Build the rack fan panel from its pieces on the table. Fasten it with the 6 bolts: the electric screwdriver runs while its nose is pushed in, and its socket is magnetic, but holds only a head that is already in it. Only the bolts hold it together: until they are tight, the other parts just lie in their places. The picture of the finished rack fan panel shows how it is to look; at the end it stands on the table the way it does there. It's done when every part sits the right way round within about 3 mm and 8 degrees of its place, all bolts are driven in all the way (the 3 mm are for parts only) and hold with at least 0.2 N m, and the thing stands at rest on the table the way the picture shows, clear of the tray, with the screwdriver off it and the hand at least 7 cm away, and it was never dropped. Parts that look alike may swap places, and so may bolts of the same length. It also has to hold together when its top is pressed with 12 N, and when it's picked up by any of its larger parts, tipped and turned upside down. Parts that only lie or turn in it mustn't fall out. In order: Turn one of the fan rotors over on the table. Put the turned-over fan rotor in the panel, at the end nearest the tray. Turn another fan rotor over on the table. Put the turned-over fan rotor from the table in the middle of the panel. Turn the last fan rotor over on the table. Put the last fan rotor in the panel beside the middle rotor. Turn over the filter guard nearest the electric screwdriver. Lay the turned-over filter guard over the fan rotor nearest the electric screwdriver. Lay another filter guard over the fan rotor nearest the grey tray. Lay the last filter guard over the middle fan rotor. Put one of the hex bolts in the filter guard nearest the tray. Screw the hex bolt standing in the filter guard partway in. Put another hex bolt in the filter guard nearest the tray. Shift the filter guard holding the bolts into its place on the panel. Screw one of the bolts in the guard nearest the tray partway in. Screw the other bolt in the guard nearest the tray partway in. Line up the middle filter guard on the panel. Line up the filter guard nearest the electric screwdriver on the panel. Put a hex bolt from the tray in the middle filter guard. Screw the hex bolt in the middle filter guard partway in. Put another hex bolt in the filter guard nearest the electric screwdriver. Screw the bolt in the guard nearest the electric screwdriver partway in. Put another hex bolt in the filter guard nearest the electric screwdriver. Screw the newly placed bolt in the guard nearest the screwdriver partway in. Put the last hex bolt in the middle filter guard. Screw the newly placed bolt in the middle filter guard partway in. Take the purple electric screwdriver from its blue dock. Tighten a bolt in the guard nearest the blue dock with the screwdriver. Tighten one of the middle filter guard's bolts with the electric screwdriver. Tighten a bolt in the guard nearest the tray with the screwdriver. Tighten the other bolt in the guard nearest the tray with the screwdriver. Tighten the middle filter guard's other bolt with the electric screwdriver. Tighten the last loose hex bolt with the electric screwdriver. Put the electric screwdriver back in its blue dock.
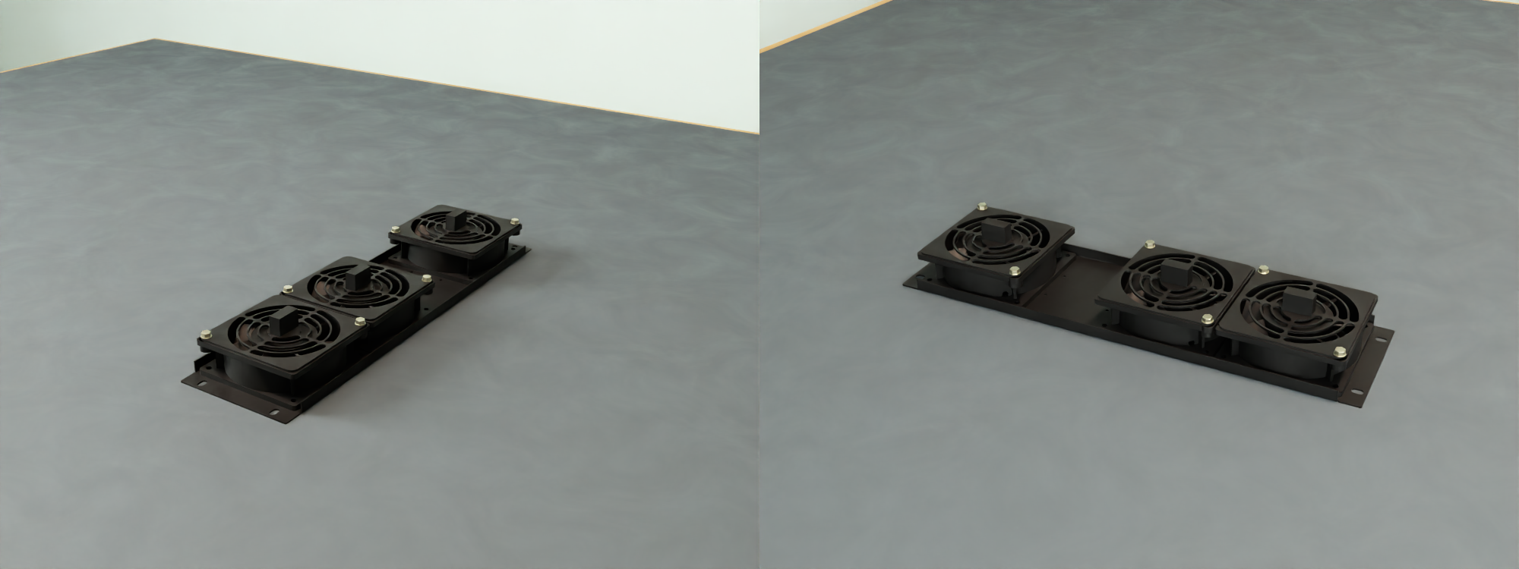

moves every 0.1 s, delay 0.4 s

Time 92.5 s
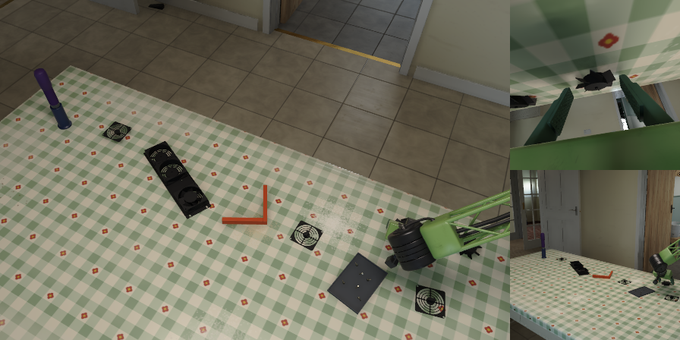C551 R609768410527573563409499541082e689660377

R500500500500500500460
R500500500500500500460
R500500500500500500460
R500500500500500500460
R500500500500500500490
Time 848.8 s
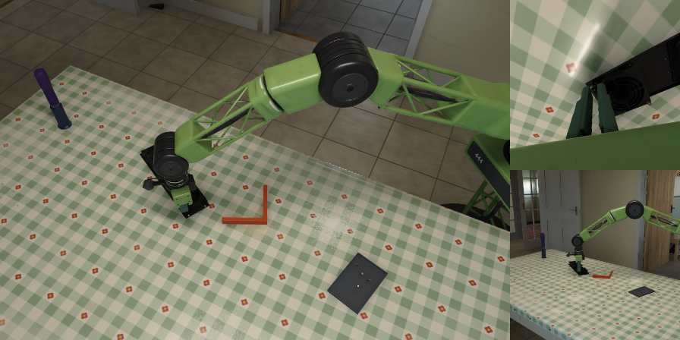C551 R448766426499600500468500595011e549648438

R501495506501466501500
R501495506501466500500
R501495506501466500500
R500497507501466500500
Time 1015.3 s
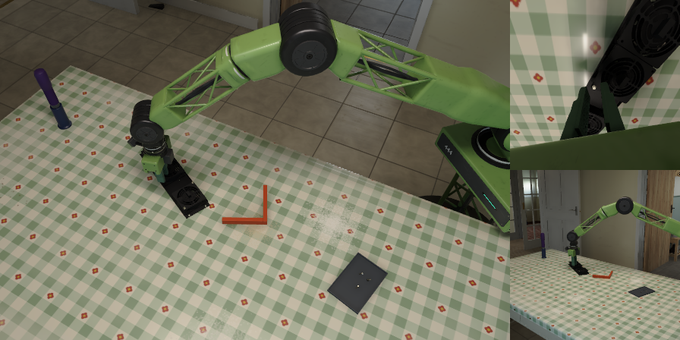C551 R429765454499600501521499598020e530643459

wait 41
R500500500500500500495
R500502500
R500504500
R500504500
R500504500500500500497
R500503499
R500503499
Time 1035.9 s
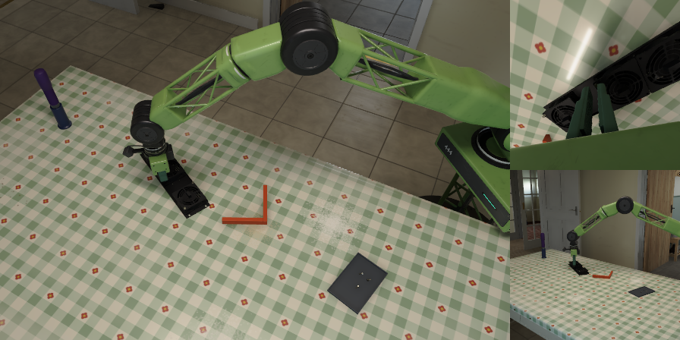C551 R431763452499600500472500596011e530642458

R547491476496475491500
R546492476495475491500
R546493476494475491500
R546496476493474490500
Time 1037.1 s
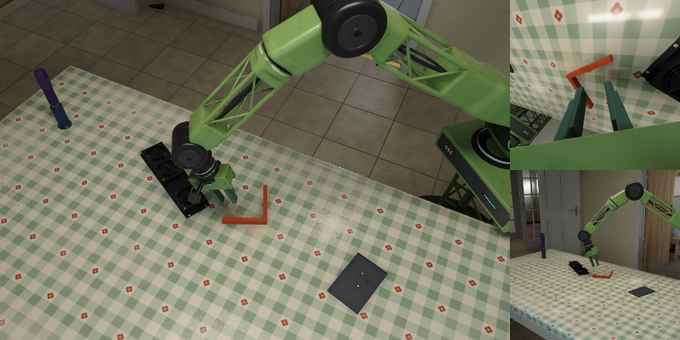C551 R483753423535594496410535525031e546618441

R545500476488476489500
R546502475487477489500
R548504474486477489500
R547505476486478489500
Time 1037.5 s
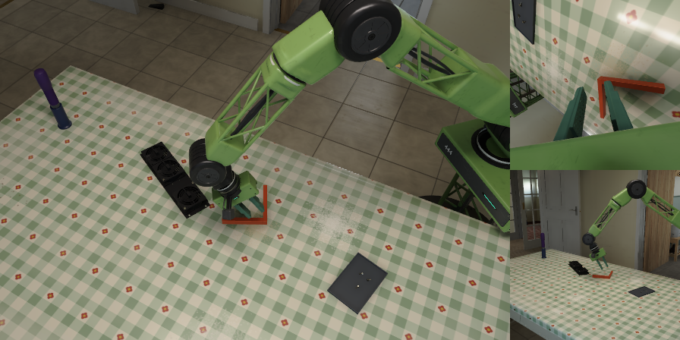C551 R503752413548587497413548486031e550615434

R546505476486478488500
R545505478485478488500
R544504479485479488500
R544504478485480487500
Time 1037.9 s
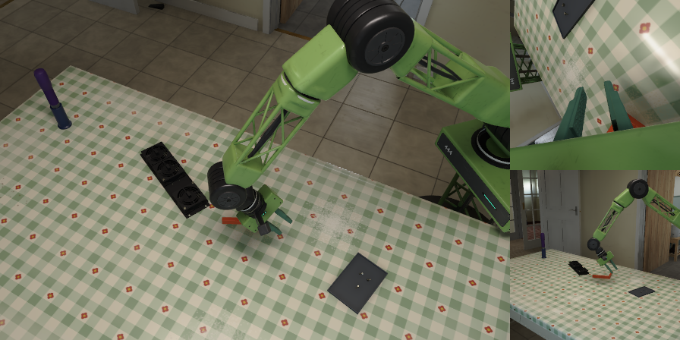C551 R525753402563578501435552445031e553614424

R545506475485480487500
R546506475484481487500
R547507476484481486500
R545509477484482486500
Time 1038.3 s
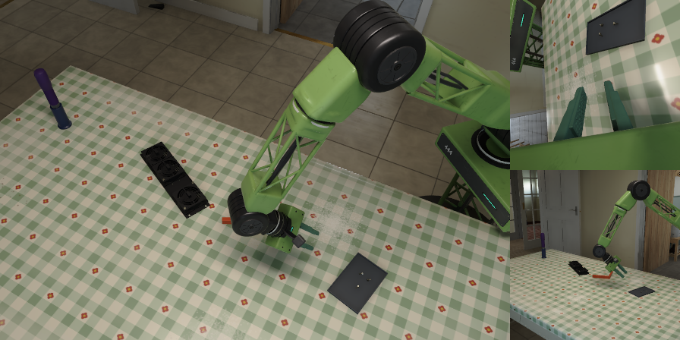C551 R542754394573569506462547420031e555616413

R543510478485484487500
R537508482487486488500
R529507485489489490500
R520506490492493493500
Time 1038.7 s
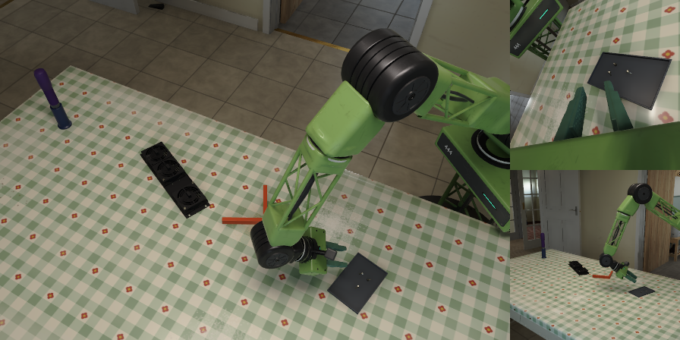C551 R563757382583554515499527404031e558621399

R511504495495496495500
R504502498
hold
hold
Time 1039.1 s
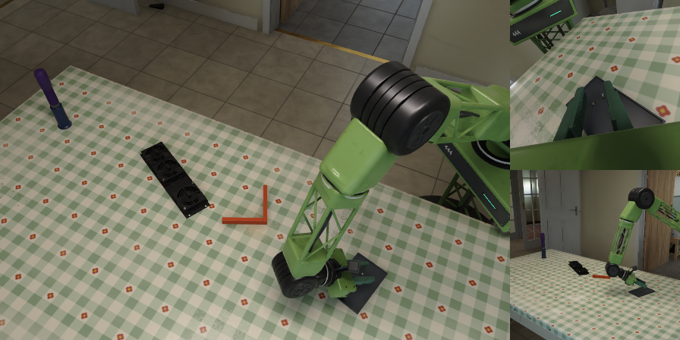C551 R578761375587544522521507402031e561627386

hold
R500500500
hold
hold
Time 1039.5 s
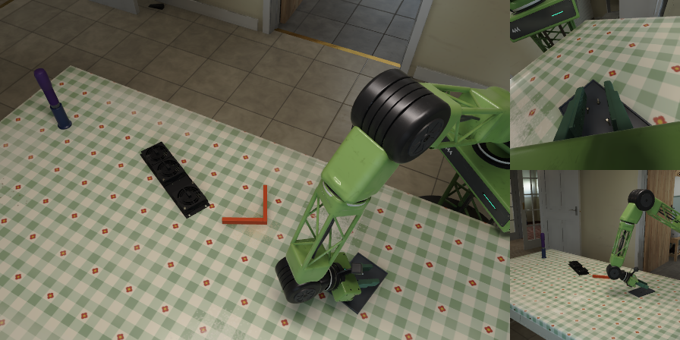C551 R580762374588542523523503403031e562629383

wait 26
R500500500500500500480
R500504500
R501509500
R501512501500501500500
R500512501
R500510501
R501508500
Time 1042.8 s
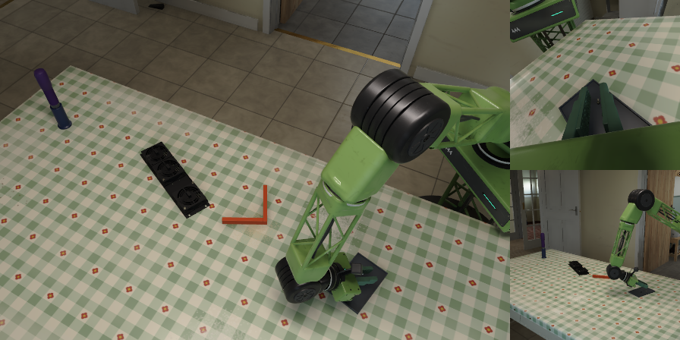C551 R580762374588542523523504403010e561630383

R501504500
R500503500
R500503500
R500503501
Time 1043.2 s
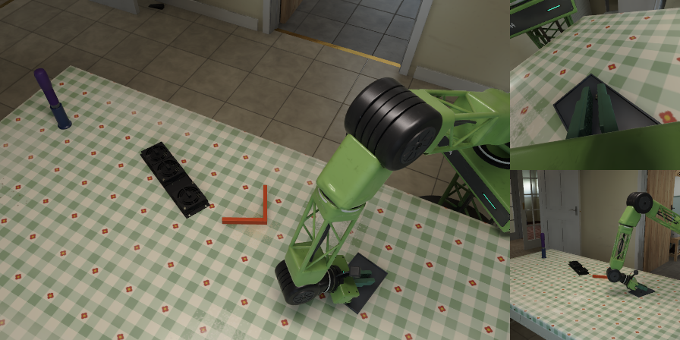C551 R580767374588542522522504403011e559634382

hold
hold
hold
hold
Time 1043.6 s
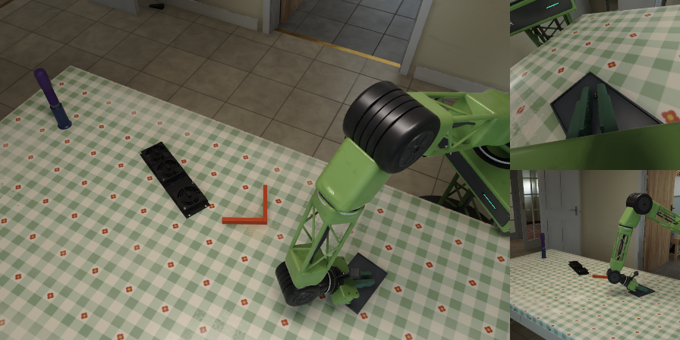C551 R580769374588542522522504403011e559635382

hold
R500501500500500500489
hold
hold
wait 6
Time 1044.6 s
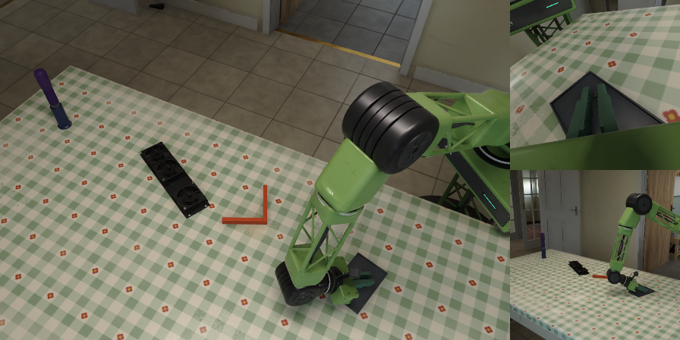C551 R580769374588542522522503403011e559635382

hold
hold
hold
hold
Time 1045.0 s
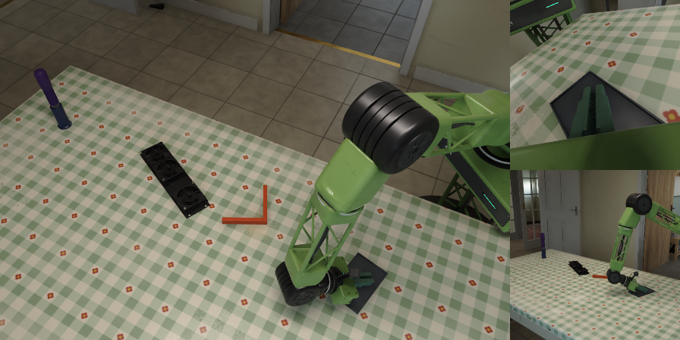C551 R580769374588542522522503403006e559635382

hold
R499499500
R495495500
R490492501
R485495502
R484500503
R488504502
R494505501
R498504500
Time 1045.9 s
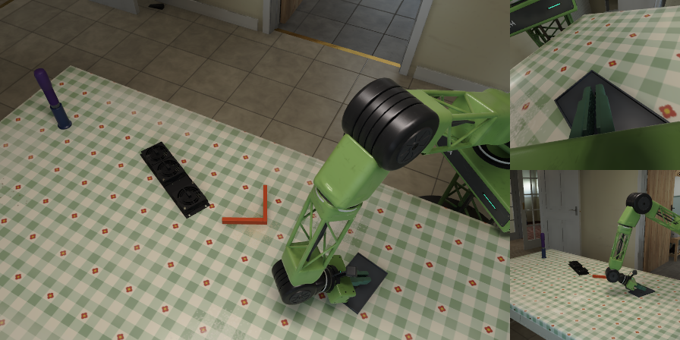C551 R577767375588543522522503403006e559634383

R500503500
R500502500
R500502500500500500514
R500501500500500500505
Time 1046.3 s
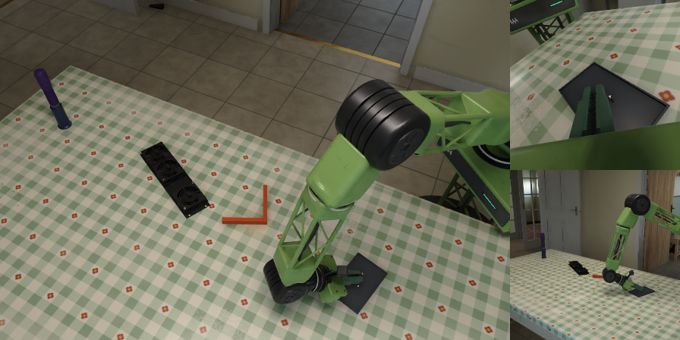C551 R573769375588542522522503403006e556636385

hold
hold
hold
hold
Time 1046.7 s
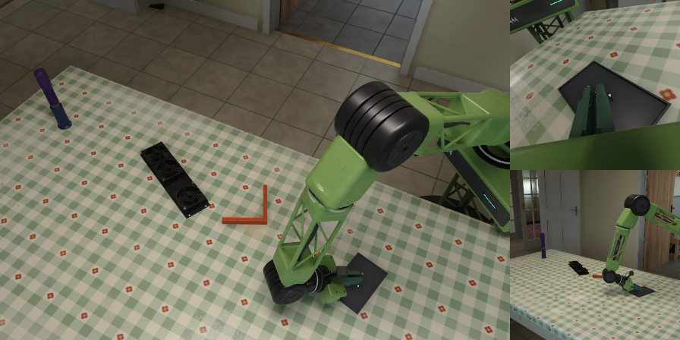C551 R573769375588542522522503403006e556637384

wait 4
R500500500
R500498500501500497500
R500496499502500495500
R500498499502500495500
R501499500501500496500
R500502500
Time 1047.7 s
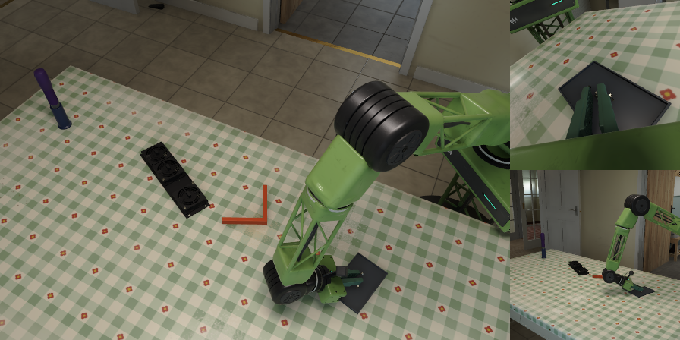C551 R573769376588542522522503403011e556637385

R500502500500500499500
R500502500
R500502500
hold
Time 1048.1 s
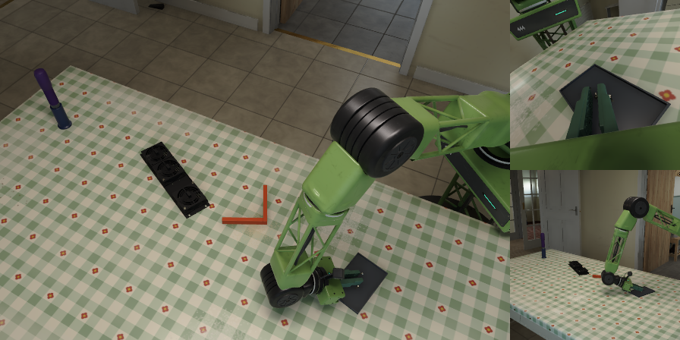C551 R573768375591536523523504403011e554640384

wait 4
R500502500500500500489
hold
hold
R499501501
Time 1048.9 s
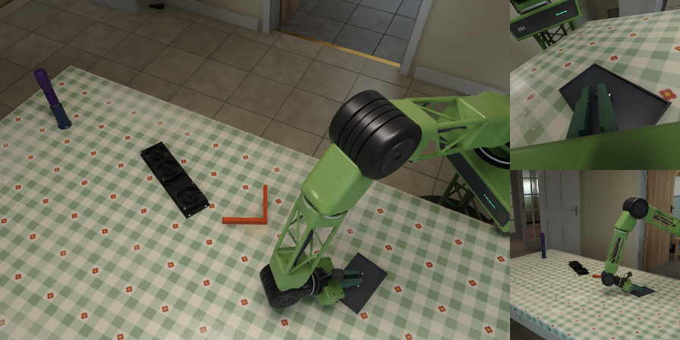C551 R572769375591535523523504403011e554641384

hold
hold
hold
hold
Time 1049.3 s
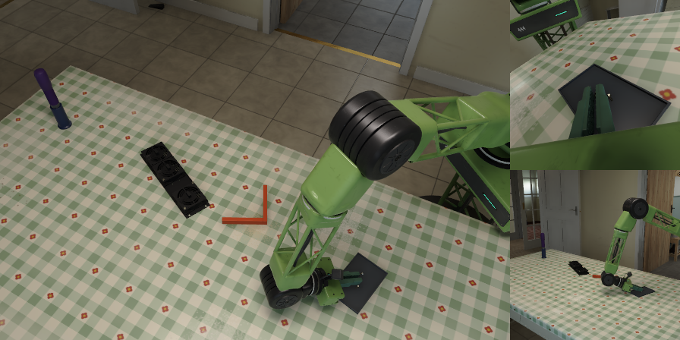C551 R573769375591534523523503403006e554642383

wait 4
R498498498
R494493496
R493489495
R494488496
R496492498
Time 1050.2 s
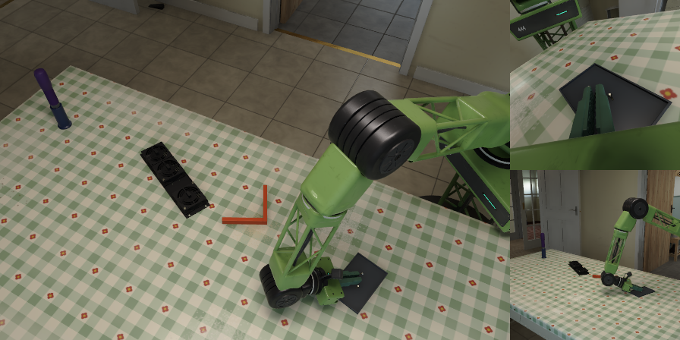C551 R572769375591534523523504403006e554642384

hold
hold
hold
hold
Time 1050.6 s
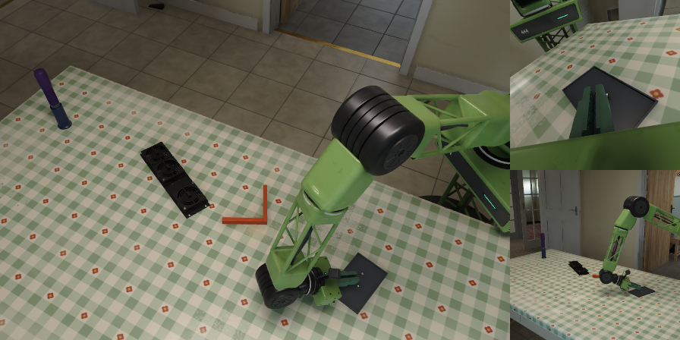C551 R570765374591535523523504403006e555639384

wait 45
R499499500
R492497504496500500500
R484494511491499501500
R473491519484497502500
R464489524479496503500
R458490527477494504500
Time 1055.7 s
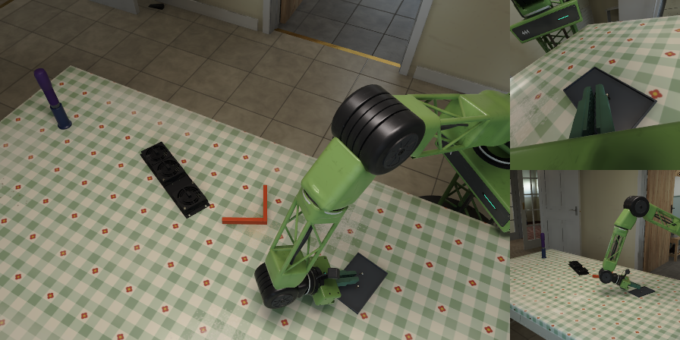C551 R569764374591535523523504403006e555639384

R456491527477493505500
R456492526477493505500
R456493526478492505500
R457492526479491506500
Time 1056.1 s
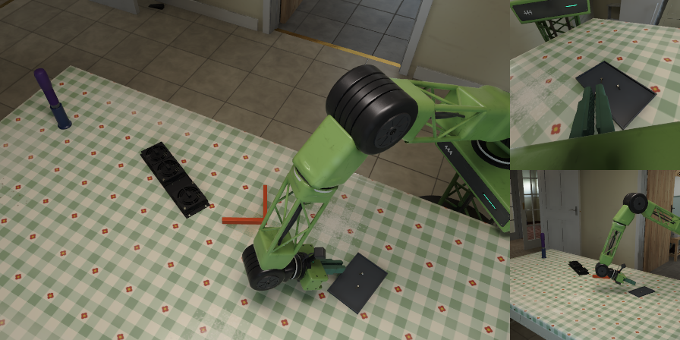C551 R558761381589541517526483405006e552634395

R458491526479490507500
R458492527479489508500
R457496526480488508500
R456498526481487508500
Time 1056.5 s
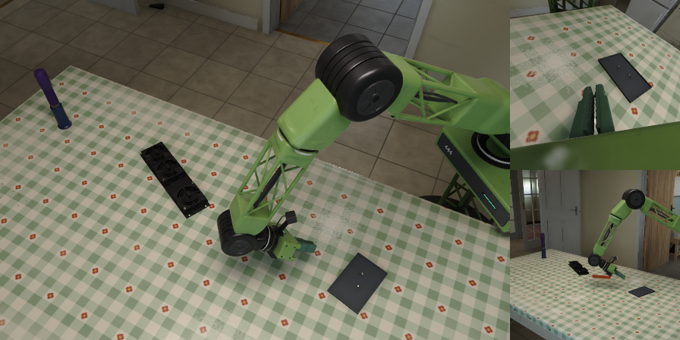C551 R539758393584553510538455419006e548629410

R456498526482486508500
R457497526483486508500
R457496526483485509500
R456497527484485509500
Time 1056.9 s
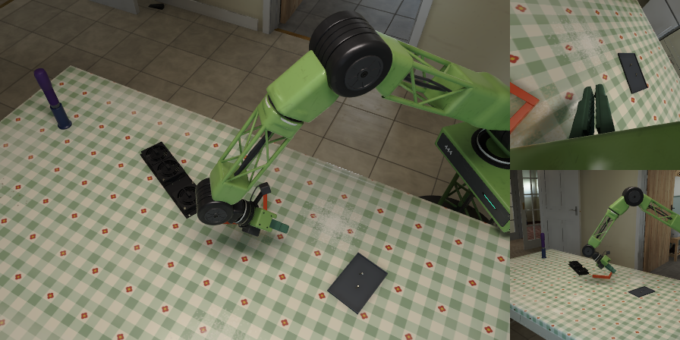C551 R523755403578563505553440440006e545626423

R456498528485484509500
R456500528486483509500
R456500527486482510500
R456500526487482510500
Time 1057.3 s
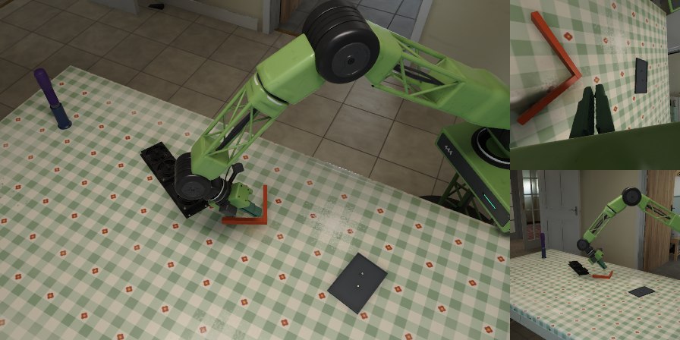C551 R502753416567574501572435474006e542626433

R457500526488482510500
R457501527489481510500
R456502528490480510500
R456504529491480510500
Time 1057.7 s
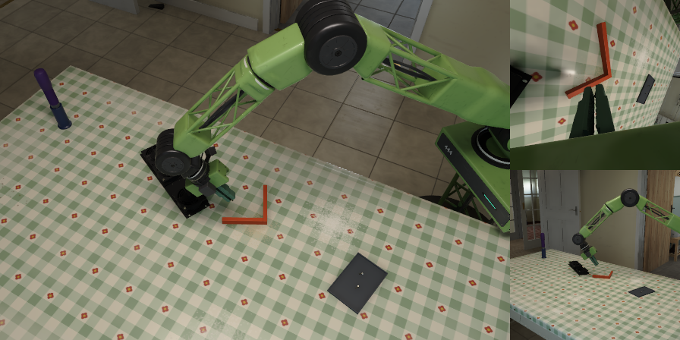C551 R483753428557582499582444508006e539629443

R457505528492479509500
R458505528493479509500
R458506527493479510500
R457505527494479510500
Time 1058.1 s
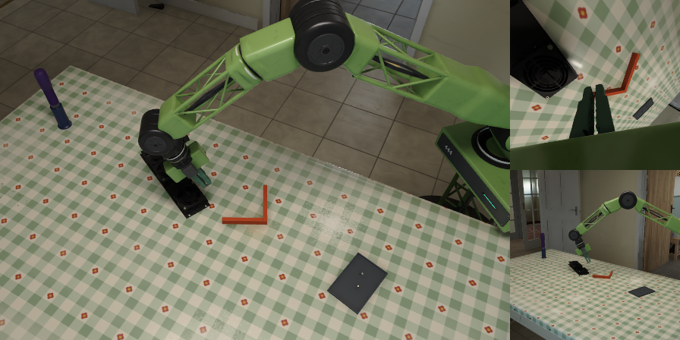C551 R464753440544590499582460540006e535634451

R454505527495478510500
R454507525497478510500
R456509525497478510500
R462509522498480509500
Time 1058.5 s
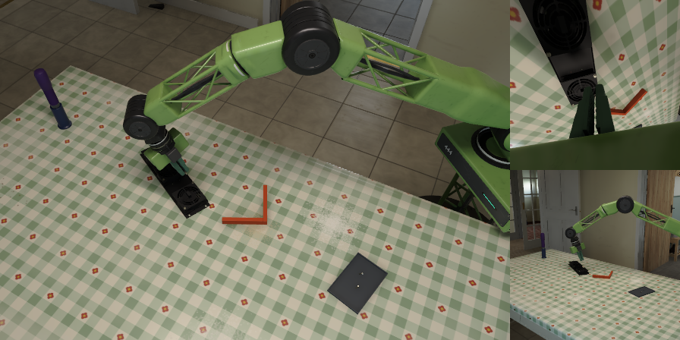C551 R446754452532595500570476568006e530642458

R468509520499484507500
R477507514500489505500
R485506509500493504500
R493502503500496502500
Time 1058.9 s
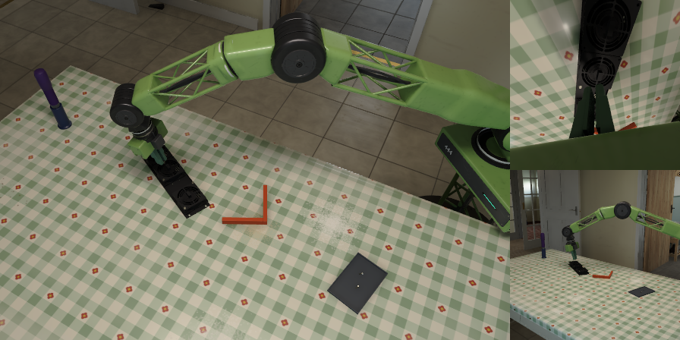C551 R427757463518598502546490588006e525654464

hold
hold
hold
R500500500
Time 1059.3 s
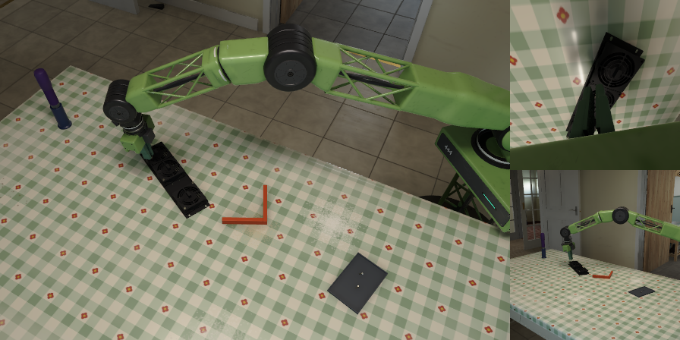C551 R417760470510599504530493595006e522662468

hold
hold
hold
hold
hold
